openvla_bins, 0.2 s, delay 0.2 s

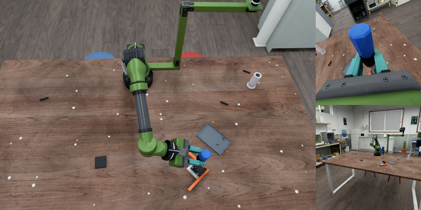R 160 194 801, 89 27 38, -11 91 -40, 33. Camera 1013, 2 -51 -86

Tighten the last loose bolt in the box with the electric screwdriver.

127 129 131 126 128 130 1
